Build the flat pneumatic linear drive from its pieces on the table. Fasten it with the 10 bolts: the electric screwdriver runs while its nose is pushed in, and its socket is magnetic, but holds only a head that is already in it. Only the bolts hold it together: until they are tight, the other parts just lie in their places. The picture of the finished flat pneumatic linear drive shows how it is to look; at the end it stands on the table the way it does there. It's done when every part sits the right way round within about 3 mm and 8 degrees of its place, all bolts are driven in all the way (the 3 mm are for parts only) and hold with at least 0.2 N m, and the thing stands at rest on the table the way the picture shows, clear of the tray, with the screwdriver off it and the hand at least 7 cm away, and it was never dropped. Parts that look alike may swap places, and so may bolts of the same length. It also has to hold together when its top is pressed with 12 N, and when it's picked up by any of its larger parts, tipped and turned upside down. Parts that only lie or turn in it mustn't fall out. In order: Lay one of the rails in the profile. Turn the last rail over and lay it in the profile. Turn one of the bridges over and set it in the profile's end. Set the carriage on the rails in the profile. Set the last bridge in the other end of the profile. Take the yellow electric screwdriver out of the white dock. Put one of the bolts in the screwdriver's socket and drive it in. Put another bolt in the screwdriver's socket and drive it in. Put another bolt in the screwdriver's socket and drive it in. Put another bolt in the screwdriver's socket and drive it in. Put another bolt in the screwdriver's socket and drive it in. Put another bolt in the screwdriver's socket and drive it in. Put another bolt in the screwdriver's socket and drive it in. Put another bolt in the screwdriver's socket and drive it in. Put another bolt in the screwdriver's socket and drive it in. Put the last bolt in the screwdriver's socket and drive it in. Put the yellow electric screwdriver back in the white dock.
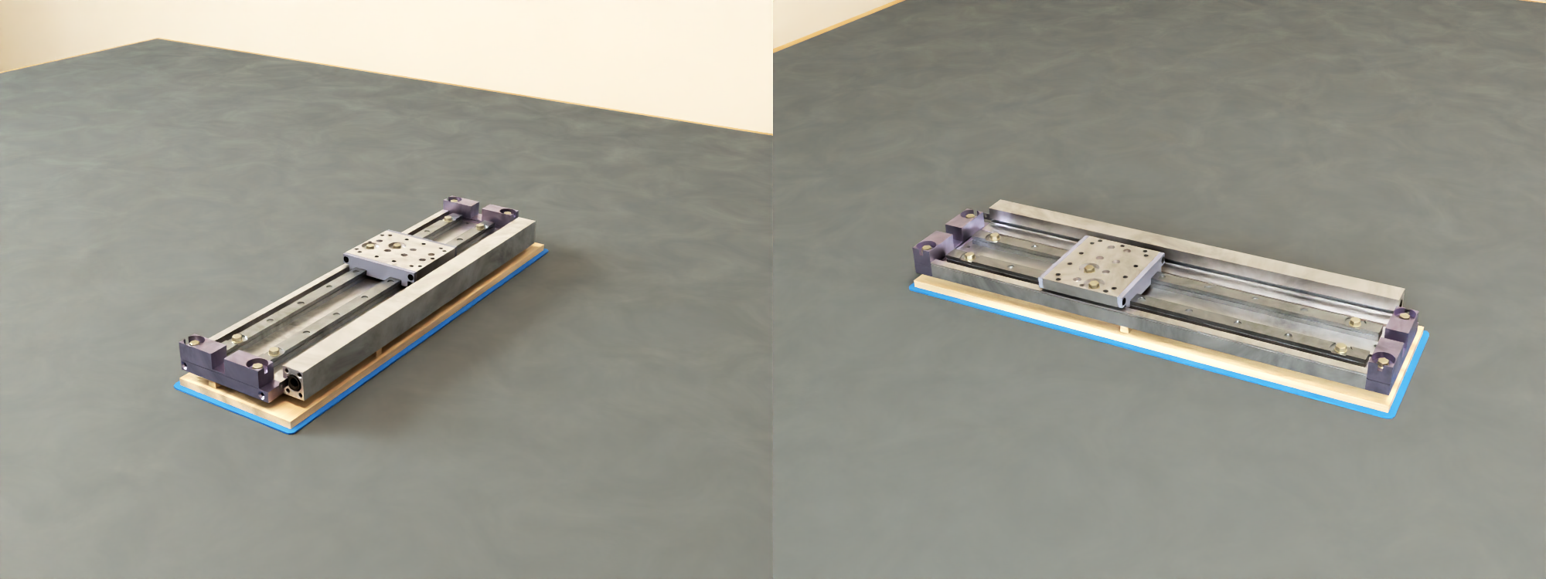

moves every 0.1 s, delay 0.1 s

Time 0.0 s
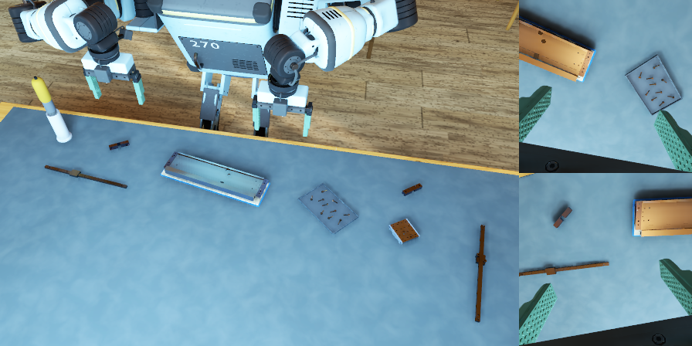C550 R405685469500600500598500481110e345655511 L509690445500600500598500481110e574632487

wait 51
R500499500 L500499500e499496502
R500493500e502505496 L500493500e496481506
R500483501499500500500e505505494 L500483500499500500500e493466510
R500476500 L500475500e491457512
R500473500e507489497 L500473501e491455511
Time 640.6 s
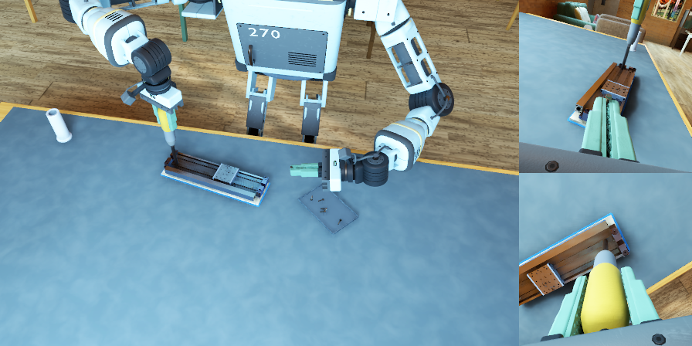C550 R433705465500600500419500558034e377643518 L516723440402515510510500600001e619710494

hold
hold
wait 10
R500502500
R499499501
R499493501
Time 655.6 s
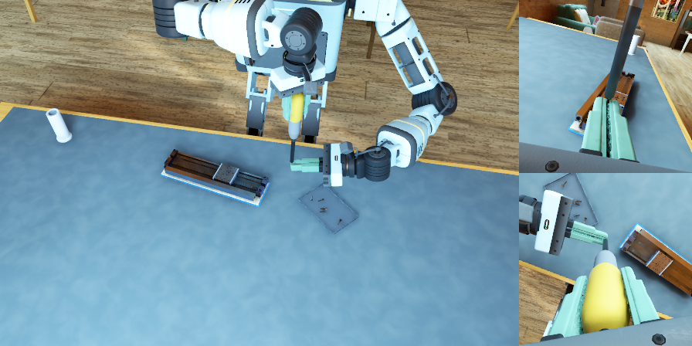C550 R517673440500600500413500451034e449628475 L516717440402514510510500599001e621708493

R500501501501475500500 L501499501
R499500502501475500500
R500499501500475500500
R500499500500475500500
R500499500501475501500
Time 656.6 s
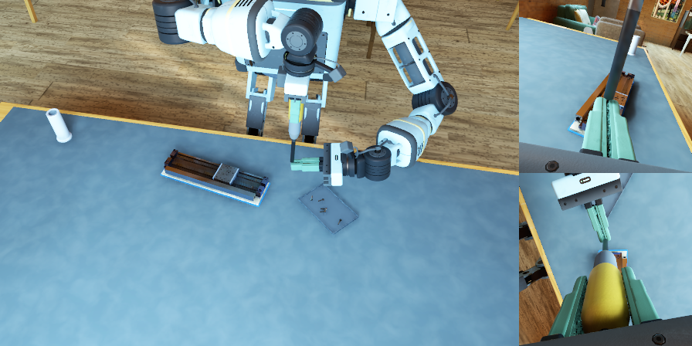C550 R517673440499600500488500401034e449631474 L516717440402514510510500600001e621708493

L500500500
hold
hold
hold
hold
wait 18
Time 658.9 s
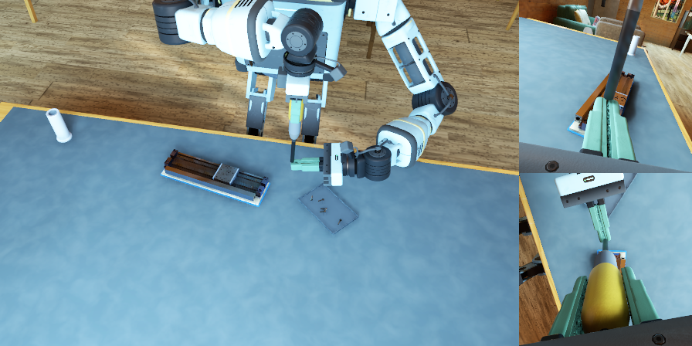C550 R517673440499600500489500401034e449631474 L516717440402514510510500600001e621708493

hold
hold
hold
hold
hold
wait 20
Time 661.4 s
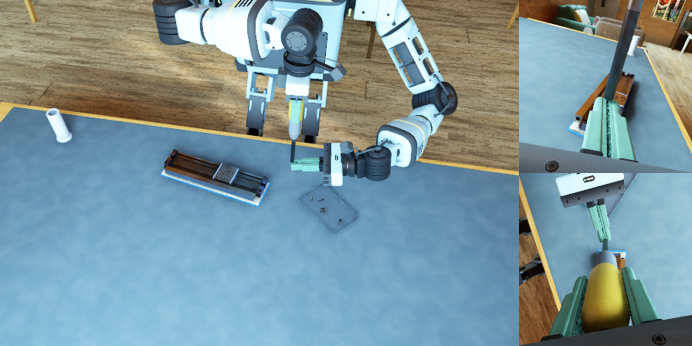C550 R517673440499600500489500401034e449631474 L516717440402514510510500600001e621708493

L500500500500500500514
L500500500500500500511
hold
hold
hold
L502500500
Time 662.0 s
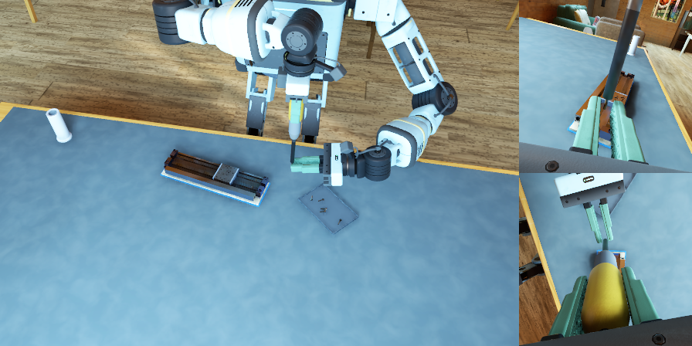C550 R517673440499600499489499401034e449631474 L516717440402514510510500600012e621708493

L506501499499500499500
L510503497496501498500
R499500501 L512504495492502496500
R495501502 L513506493486503492500
R488503504 L513509492481505489500
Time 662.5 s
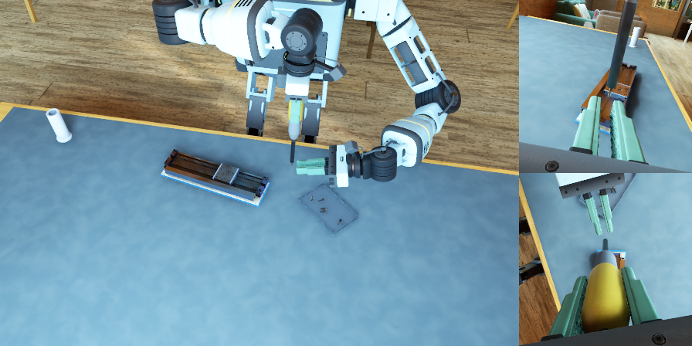C550 R516674440499600499489499401034e448631474 L522719438403522510513511598012e623706492

R480506507e477500502 L513512490476508486500
R473509511 L512514489473510484500
R464513514 L511514488472512482500
R458515516 L511513487472514482500
R455519516501500500500 L512515487474516482500
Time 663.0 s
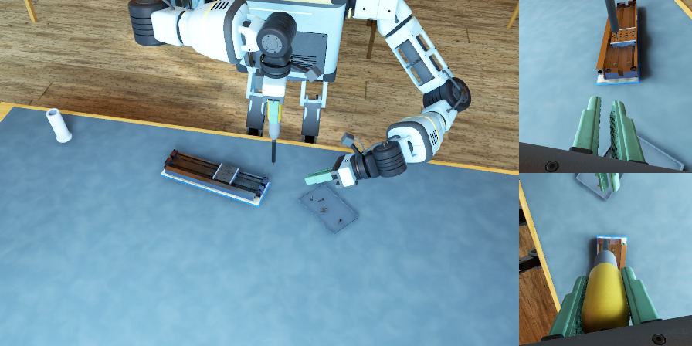C550 R502679445499600499489499401034e435633476 L528725433415552509536545582012e625700486

R456519516 L513514487476518482503
R458518515 L514513488477520482500
R460517514 L514513488478521482494
R466517512 L514513488480522481500
R475518510 L514513487482524481500
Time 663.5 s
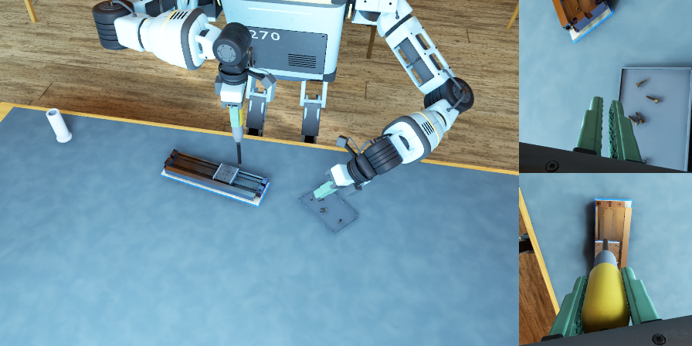C550 R479689453500600500489500401034e411640483 L535733426441580507576553538008e622694478

R484517507 L514512487484525481500
R490514504 L515512488486526481500
R495510502e496502503 L516511488488527481500
R498506501 L515510488490527481500
R500502500 L513511489492525482500
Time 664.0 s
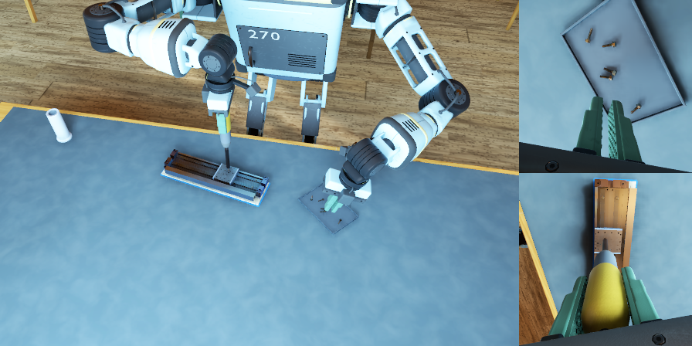C550 R472697455499600500489500401034e403645488 L543739419476597504596524483008e615688469

L511513491494522484500
L508512493497516488500
L506510495498511492500
L503507497499506496500
L502506499
